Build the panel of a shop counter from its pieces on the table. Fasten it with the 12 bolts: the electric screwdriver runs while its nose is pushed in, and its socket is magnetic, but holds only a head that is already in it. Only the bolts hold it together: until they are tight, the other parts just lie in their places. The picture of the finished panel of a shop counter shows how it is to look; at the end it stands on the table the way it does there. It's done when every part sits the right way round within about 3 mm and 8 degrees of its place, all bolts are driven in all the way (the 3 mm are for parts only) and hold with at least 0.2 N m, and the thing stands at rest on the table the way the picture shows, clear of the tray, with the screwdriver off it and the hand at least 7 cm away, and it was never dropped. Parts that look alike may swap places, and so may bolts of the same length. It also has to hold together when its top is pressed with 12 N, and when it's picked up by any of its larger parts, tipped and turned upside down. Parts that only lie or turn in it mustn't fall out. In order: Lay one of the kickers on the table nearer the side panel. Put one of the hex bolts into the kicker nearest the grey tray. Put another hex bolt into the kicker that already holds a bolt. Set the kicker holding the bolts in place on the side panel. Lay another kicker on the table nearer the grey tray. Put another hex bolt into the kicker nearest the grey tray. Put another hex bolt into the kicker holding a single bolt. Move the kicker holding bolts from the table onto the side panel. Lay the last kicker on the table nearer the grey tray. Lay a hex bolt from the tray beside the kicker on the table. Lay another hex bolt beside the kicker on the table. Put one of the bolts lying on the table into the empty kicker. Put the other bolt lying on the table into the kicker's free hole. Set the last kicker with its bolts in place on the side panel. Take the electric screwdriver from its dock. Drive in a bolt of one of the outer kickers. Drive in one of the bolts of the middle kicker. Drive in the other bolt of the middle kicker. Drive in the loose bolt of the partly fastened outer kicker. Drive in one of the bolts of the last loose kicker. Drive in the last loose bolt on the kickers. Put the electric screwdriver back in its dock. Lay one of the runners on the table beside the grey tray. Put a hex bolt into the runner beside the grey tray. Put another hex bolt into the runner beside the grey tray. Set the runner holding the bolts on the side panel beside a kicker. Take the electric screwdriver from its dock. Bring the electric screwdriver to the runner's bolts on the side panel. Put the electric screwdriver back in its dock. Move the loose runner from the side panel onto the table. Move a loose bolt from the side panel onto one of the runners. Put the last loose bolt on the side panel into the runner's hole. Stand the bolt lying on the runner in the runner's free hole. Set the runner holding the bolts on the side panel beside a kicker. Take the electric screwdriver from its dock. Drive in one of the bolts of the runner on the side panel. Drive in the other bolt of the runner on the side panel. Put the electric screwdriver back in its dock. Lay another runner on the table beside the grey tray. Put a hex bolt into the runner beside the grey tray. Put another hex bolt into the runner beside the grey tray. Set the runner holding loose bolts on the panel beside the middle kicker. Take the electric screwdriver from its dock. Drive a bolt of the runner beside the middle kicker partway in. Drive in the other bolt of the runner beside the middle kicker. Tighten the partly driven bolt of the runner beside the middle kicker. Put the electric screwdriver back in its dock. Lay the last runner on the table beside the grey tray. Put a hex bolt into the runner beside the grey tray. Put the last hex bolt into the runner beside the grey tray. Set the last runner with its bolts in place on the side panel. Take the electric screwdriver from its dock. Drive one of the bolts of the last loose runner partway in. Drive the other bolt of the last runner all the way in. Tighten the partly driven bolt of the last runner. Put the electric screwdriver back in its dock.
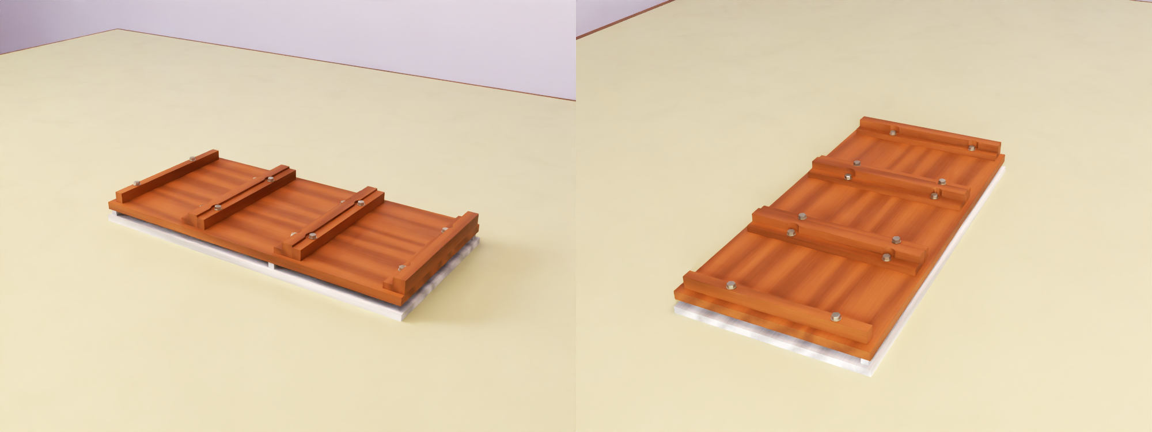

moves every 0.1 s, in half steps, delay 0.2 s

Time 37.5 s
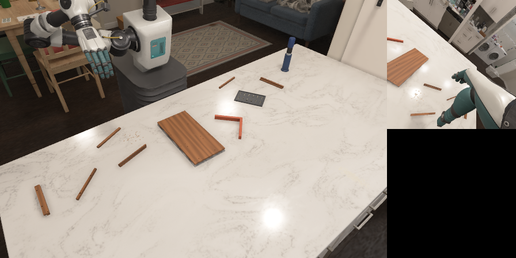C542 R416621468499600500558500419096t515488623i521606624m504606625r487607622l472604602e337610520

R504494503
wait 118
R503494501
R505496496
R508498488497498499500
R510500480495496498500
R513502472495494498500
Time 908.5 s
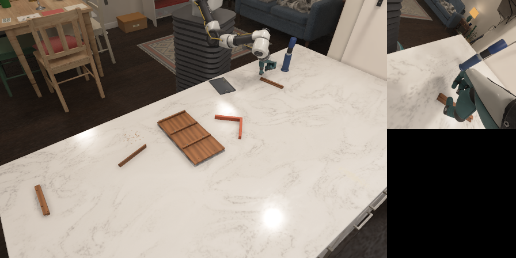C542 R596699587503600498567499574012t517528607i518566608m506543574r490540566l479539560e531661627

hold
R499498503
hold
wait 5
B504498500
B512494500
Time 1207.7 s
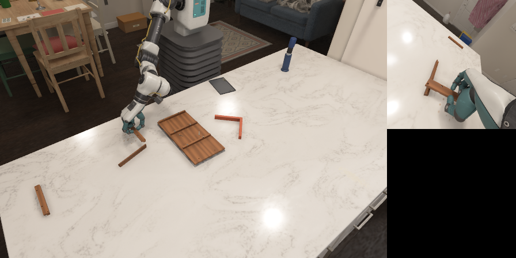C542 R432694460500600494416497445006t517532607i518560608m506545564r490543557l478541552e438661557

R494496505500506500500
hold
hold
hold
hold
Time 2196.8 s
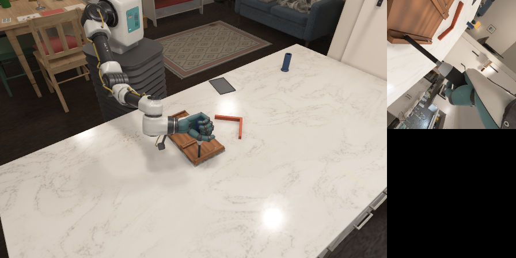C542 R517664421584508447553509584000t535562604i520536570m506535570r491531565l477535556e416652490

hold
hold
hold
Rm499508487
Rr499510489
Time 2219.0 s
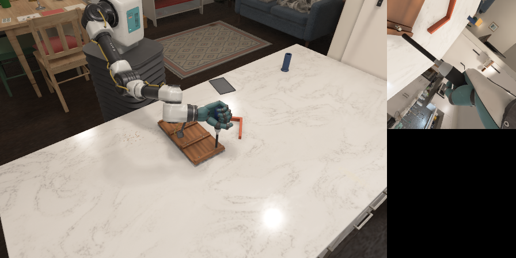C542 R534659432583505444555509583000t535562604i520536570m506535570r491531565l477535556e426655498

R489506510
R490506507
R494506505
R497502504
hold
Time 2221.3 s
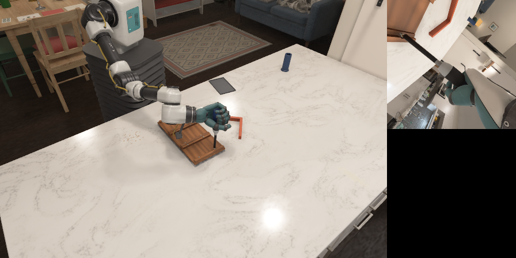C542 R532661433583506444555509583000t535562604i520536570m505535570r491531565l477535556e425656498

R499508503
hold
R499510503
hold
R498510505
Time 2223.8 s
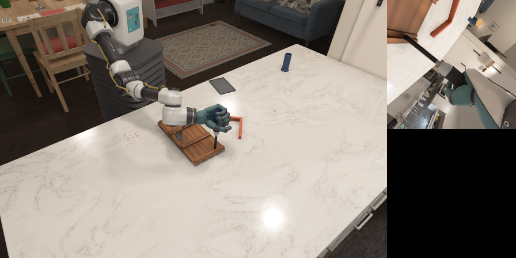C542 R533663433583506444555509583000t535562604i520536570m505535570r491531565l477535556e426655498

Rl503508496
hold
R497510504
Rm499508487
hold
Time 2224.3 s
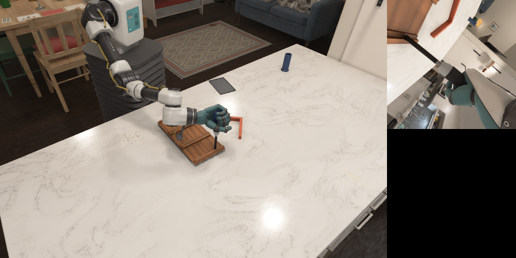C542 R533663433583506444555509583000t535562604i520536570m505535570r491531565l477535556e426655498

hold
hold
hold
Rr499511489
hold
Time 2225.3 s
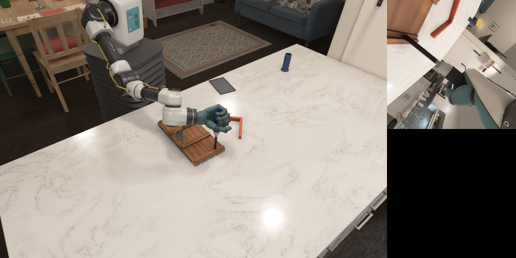C542 R533664433583506444555509583000t535562604i520536570m505535570r491531565l477535556e426655498

hold
hold
R498512505
hold
hold
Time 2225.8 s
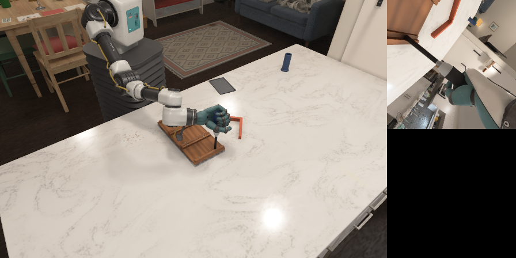C542 R533664433583506444555509583000t535562604i520536570m505535570r491531565l477535556e426655498

hold
hold
hold
hold
R497512504
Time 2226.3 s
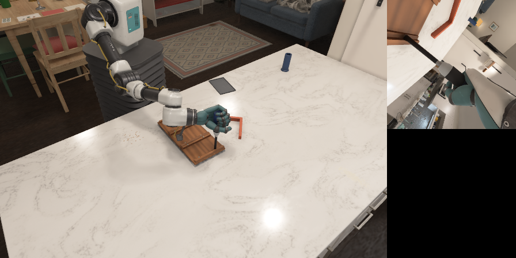C542 R533664433583506444555509583000t535562604i520536570m505535570r491531565l477535556e426655498

hold
hold
Rm500508487
hold
hold
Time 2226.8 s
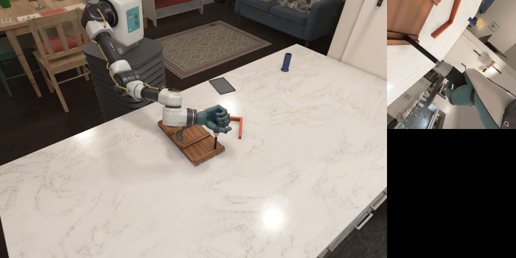C542 R533664433583507444555509583000t535562604i520536570m505535570r491531565l477535556e426655498

hold
hold
hold
R498512505l503509497
hold
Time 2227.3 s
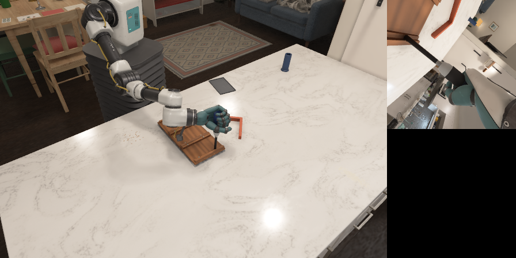C542 R533664433583507444555509583000t535562604i520536570m506535570r491531565l477535556e426655498

hold
hold
hold
hold
hold
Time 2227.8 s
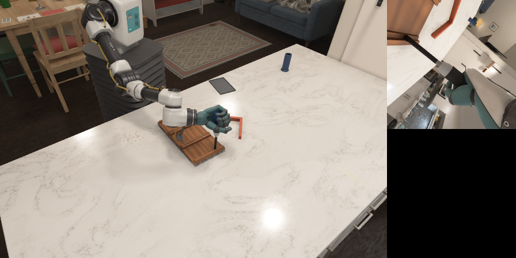C542 R533664433583507445555509583000t535562604i520536570m506535570r491531565l477535556e426655498

hold
Rm499509487
Rr498511490
R497508504
R497502504
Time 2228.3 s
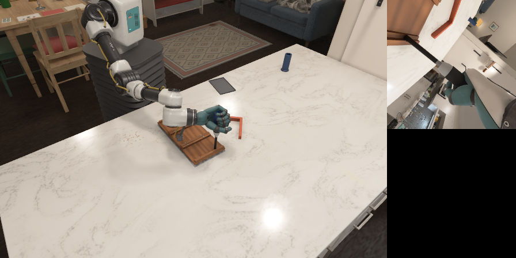C542 R533664433583507444555509583000t535562604i520536570m506535570r491531565l477535556e426655498

R498500505
R496498506l503508496
hold
Rr498510489
R497506504
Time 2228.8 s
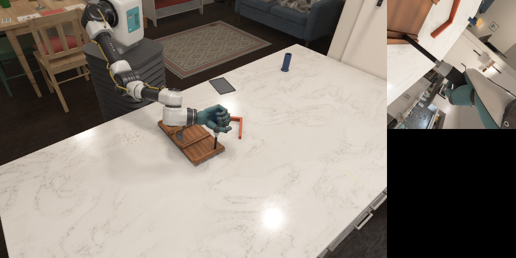C542 R533663433583506444555509583000t535562604i520536570m505535570r491531565l477535556e426656498

R497512504
R497514504
R497514504
R499514503500500500500i502509485
hold
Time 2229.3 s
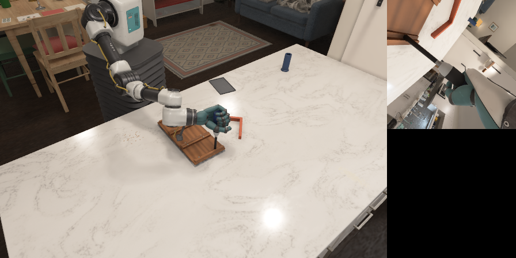C542 R533664433583506445554509583000t535562604i520536570m505535570r491531565l477535556e426655498

Rr499511490
hold
hold
Ri501510485
hold
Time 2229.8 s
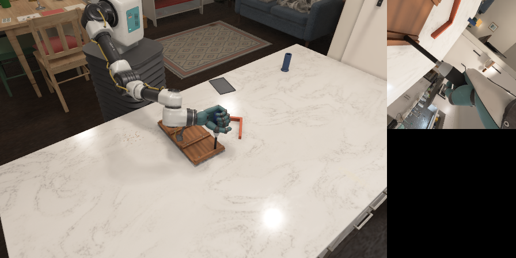C542 R533664433583507445555509583000t535562604i520536570m505535570r491531565l477535556e426655498

hold
hold
hold
hold
Ri501510485
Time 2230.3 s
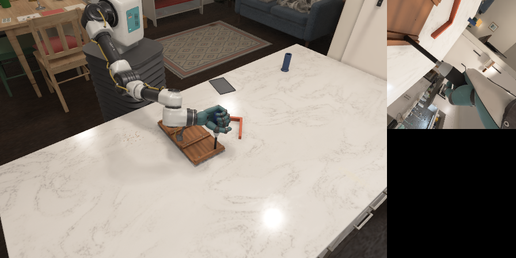C542 R533664433583507445555509583000t535562604i520536570m505535570r491531565l477535556e426655498

hold
hold
hold
hold
R496508506
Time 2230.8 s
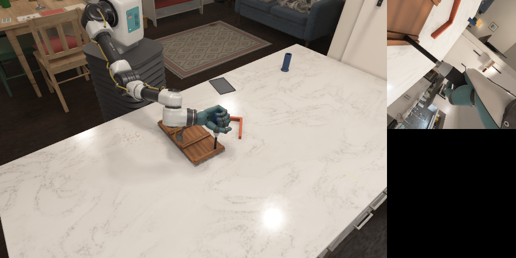C542 R533664433583507445555509583000t535562604i520536570m505535570r491531565l477535556e426655498

R498506505i500510485
R501502513492500502500
R508498523485500505500
R512500536476500509500
R516504543470500512500
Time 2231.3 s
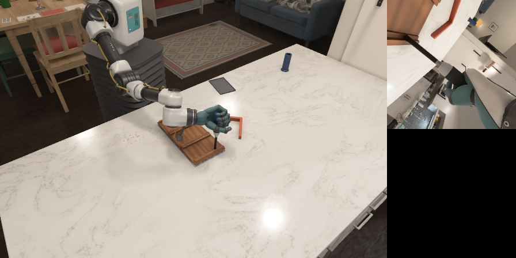C542 R534664434583506445554513583000t535562604i519536570m505535570r491531565l477535556e426656499

R518508549467500513500
R518512549465500514500
R516514543467500515500
R511516539471500514500i501509485
R508508527478500510500l502508497
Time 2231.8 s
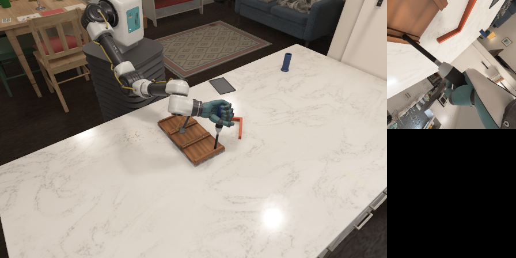C542 R538664443583501444551537577000t535562604i519536570m505535570r491531565l477535556e430662509

R505502515487500506500m499508487
R501494506
R498490501
Rl502509496
hold
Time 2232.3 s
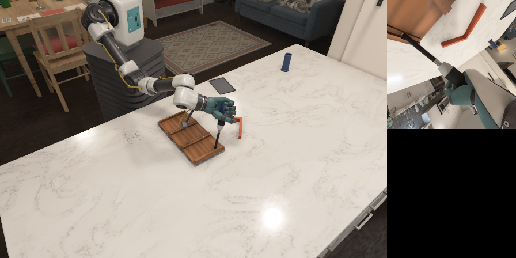C542 R540665448583500444549549572000t535562604i520536570m505535570r491531565l477535556e432664513

hold
hold
R500494504
R500494504498500501500
Ri501509485
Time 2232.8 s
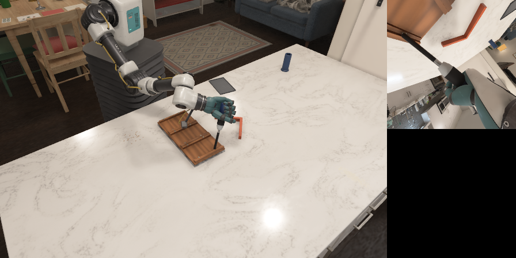C542 R539664448583499444549550572000t535562604i520536570m505535570r491531565l477535556e432664513

hold
Rm500508487
R499496503
Rl502508496
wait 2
R499492503
R498488501
R495480494504500500500
R483472483508500498500
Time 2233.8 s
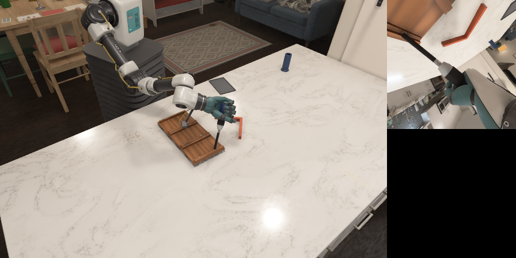C542 R540664448583499444549550571000t535562604i520536570m506535570r491531565l477535556e432664513

R470466468514498498500
R452468449522498494500
R440472433528498489500
R430484425533500487500
R429492423534500484500m499508487
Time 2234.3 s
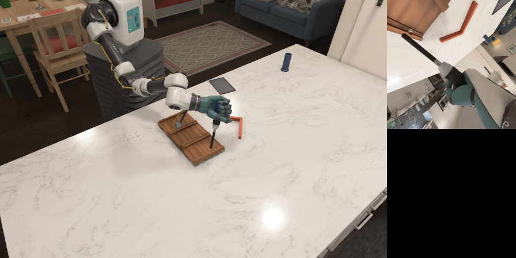C542 R531658438583503445551537578000t535562604i520536570m506535570r491531565l477535556e426660503

R434500434530500484500
R445502448524500485500
R462504467517502490500
R479502483510502493500
R492500497
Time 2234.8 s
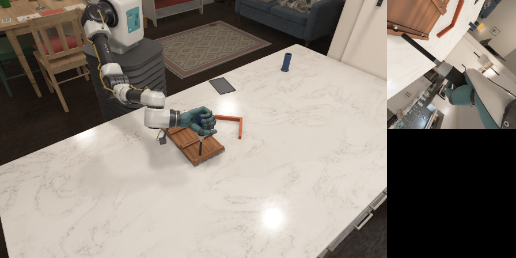C542 R517659422583505445554511583000t535562604i520536570m505535570r491531565l477535556e414654491

R496496502
hold
hold
hold
hold
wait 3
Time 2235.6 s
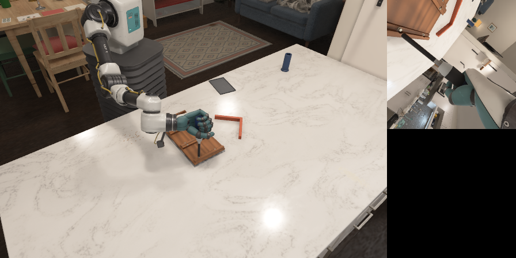C542 R516659421583505445555509583000t535562604i520536570m505535570r491531565l477535556e413654490

Ri502509485
hold
hold
hold
hold
hold
Ri501510485
hold
Rm499509488
hold
hold
hold
Ri501510485
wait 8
Ri500510485
hold
hold
hold
Rm500508487
hold
Ri501509485
hold
Rl501508495
hold
Rl502507496
hold
hold
hold
Ri501510485
hold
hold
Rm499509488
hold
hold
Ri502510485
hold
hold
hold
R498498505
R496502506
R497506508
R498506505
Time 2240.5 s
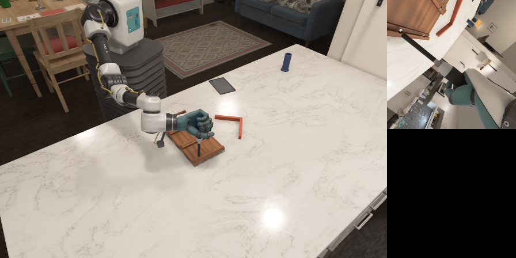C542 R516660421583505445555509583000t535562604i520536570m505535570r491531565l477535555e413654490

R498506505i501510485
R497504504m500509488
hold
hold
R498502505
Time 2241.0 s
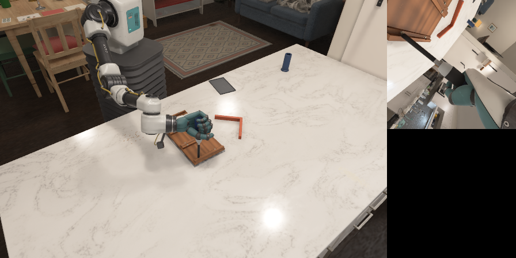C542 R515661421583505445555509583000t535562604i520536570m506535570r491531565l477535555e413655490

hold
R498502505
hold
hold
Rl502508496
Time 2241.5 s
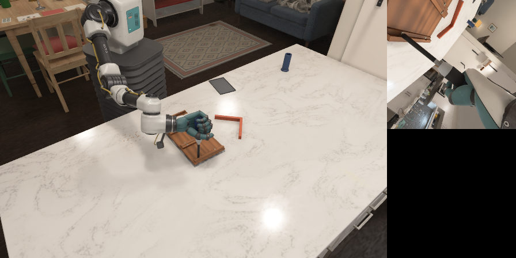C542 R515662421583505445555509583000t535562604i520536570m506535570r491531565l477535555e413655491

Rl502507496
hold
Rl502508496
R499500503l502507496
R499504503
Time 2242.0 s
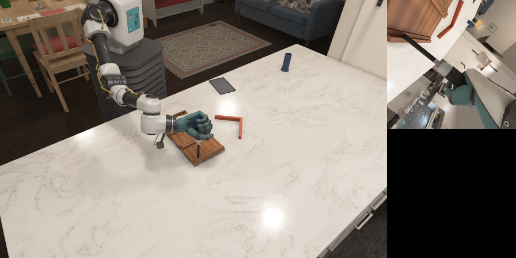C542 R515662422583505445555509583000t535562604i520536570m506535570r491531565l477535555e413655491

R499506503l502508496
R501506502m499509488l502507496
R501506502
R501506502l502508496
R501506502l502507496
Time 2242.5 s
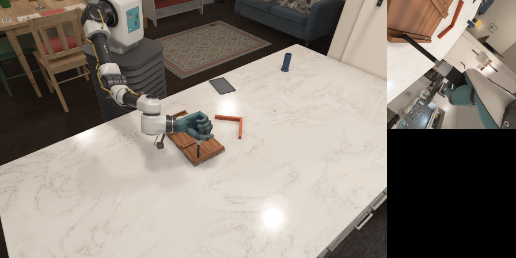C542 R516662421583506445555509583000t535562604i520536570m505535570r491531565l477535555e414654490

R501508502l502508496
hold
Rr499511491l502507496
R497506504
hold
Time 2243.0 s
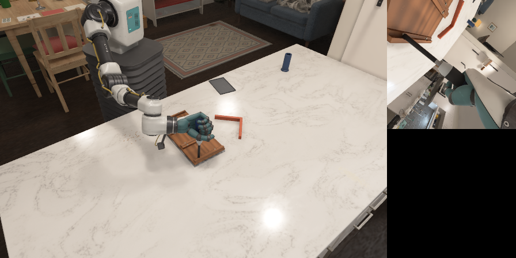C542 R516663421583506445555508583000t535562604i520536570m505535570r491531565l477535555e414654490

R497508504l502508495
R499508503l502507496
R499508503
hold
hold
